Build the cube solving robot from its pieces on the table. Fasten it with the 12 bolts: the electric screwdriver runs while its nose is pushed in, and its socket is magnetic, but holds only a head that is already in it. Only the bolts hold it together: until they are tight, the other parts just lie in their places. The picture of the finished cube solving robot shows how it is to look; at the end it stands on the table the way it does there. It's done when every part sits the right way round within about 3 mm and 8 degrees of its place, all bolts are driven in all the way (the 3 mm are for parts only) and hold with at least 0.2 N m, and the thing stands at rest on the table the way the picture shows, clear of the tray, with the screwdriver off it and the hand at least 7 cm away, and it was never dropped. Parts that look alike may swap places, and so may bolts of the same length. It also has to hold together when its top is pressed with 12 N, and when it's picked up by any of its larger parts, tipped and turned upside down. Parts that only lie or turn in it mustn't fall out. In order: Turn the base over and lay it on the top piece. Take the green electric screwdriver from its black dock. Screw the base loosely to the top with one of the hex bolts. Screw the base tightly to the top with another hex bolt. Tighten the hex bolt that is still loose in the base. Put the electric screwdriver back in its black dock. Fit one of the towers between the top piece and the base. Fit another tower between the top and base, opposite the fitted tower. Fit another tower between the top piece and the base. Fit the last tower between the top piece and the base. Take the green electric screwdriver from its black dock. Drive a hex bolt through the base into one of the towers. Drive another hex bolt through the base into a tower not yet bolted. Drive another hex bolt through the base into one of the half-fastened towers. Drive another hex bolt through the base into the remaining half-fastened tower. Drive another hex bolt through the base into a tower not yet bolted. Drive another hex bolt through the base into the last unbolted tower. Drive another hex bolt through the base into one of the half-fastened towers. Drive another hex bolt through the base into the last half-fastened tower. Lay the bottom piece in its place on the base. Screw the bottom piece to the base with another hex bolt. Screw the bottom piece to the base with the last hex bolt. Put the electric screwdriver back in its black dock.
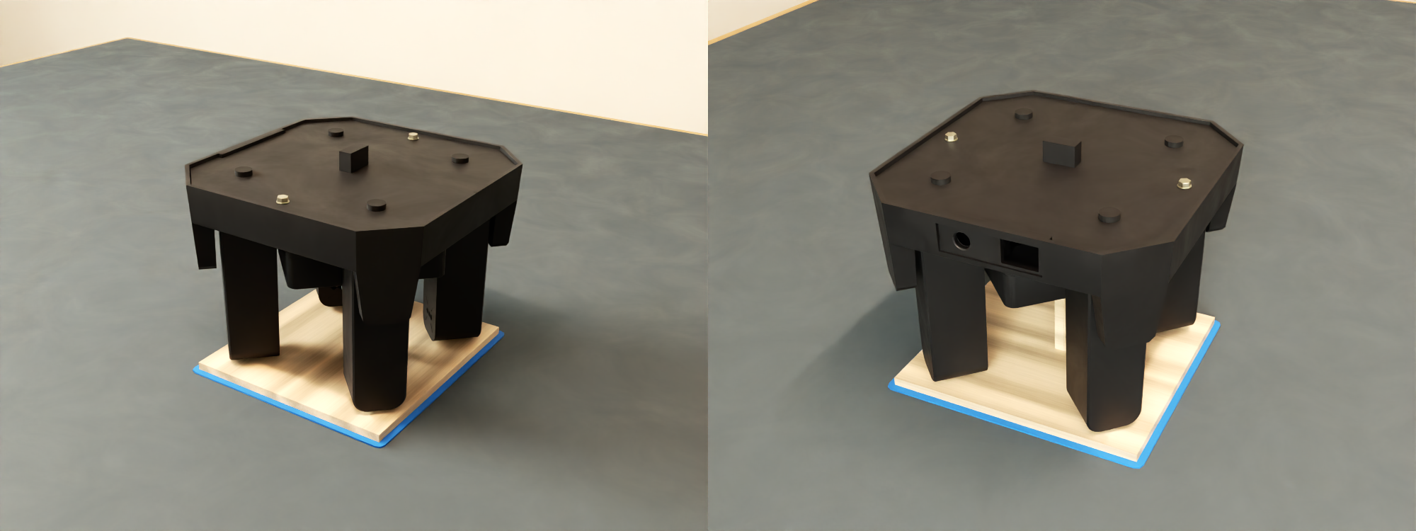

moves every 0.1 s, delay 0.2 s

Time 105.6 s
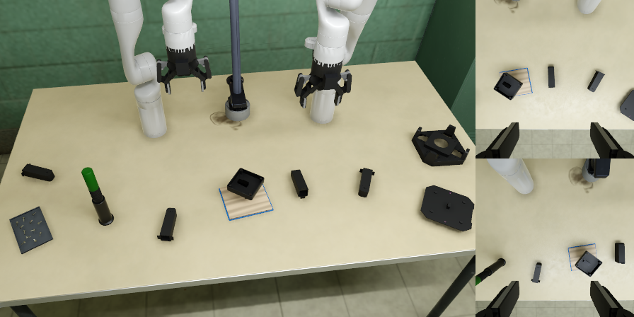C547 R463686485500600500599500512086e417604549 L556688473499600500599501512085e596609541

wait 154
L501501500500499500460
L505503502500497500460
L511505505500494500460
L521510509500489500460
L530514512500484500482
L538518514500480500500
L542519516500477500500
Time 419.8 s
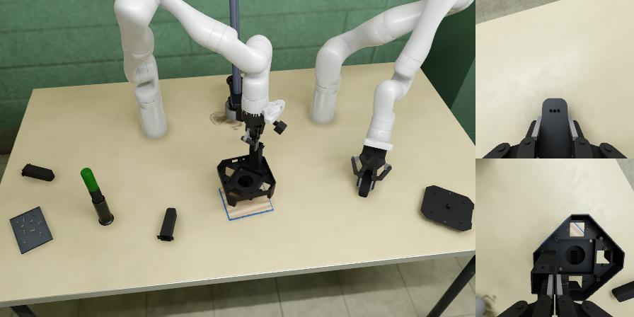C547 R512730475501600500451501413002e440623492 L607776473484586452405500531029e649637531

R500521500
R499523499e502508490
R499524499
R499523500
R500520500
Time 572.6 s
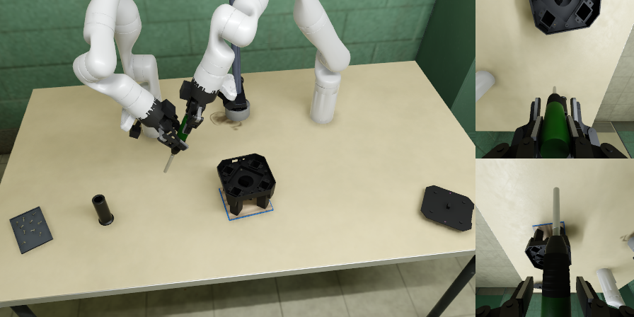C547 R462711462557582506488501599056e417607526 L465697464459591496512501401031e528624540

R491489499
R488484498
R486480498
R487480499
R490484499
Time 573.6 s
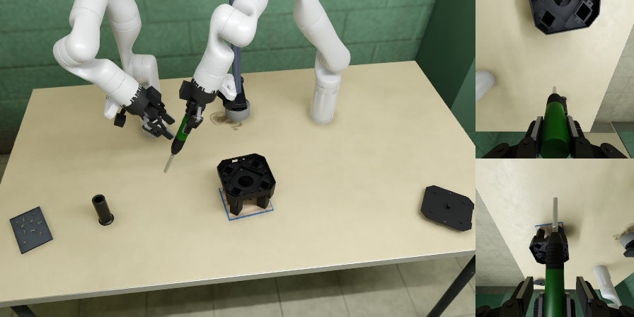C547 R454699462557582506488501599056e416606530 L465697463459591496512501401031e528624539

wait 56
R499500500500501500460
R495503499500502501460 L501501501499504499500
R489507497500505502460 L502503503497509498500
R479514494500509503463 L504506506493516497500
R470519491500513504500 L506507509490522496500
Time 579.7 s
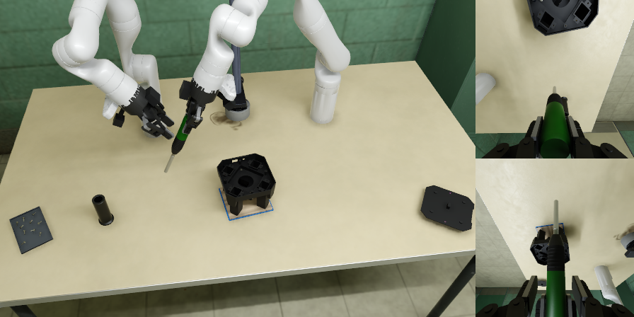C547 R452700461557582505491500600035e416606530 L465698464460592497508500400031e528624539

R463523489500516505500 L507508511488528495500e511492505
R461526488501518506500 L507509512487531495500e521487501
R460526487501519506500 L509510512486531497500e531484499
R459525487501518506500 L508510512486531499500e536482498
R459524487501518506500 L508509512486530500500e537484497
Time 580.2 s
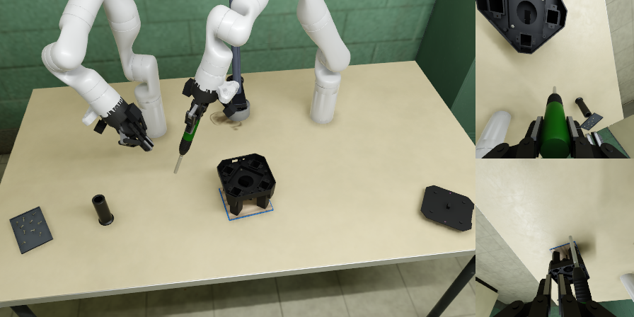C547 R435712455549587491518500598009e415606530 L468703469466594495461482410031e533621541

R462523487502517506500 L507508511487528502500e536487495
R464522487502516505500 L507507510488527503500e535489494
R466520488502515505500 L506508510489525504500e532492492
R467519490502514505500 L504508509490523504500e528494492
R469517490502513504500 L504507508491521505500e526496491
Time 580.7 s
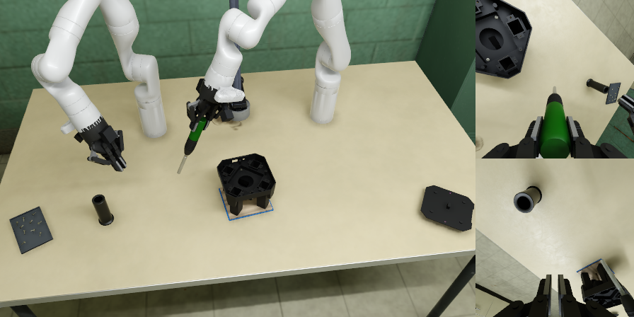C547 R414724448536591481548500588009e413607524 L472709475461592491422463450031e551613539

R464520488503516504500 L503508508493519505500
R457524484504519505500 L502510507494517505500
R453528484505520505500 L500509504496512503500
R453529485505520505500 L499508501498506502500
R453529486505521505500 L498503501
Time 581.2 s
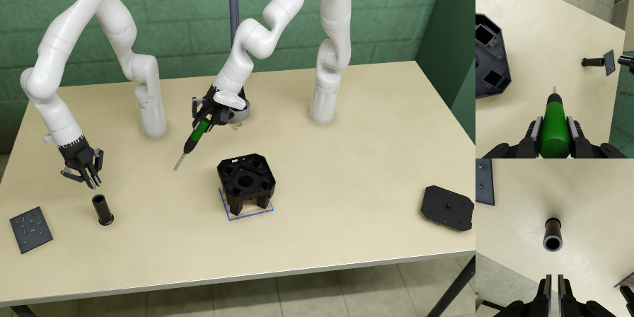C547 R394736441522595478572499570009e410611512 L473714479451587494414451486031e563612535

R454529487505521504500 L499501501
R455529488505520504500
R455529487506520503500
R456529486506520503500
R455529487506520502500
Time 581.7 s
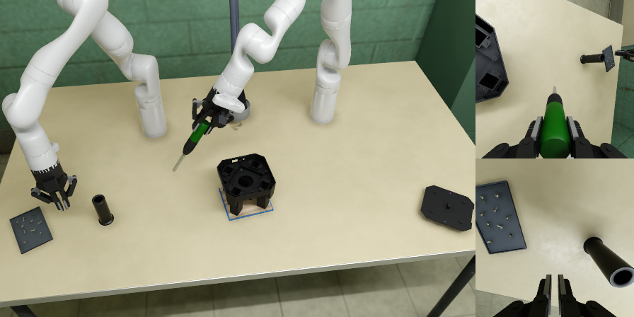C547 R369752433508598482592500538009e406621493 L473716479450587494414450489031e563612533

R459527488506519502500
R466527490505516501500
R478525492503510501500
R485523497502506501500
R494517498
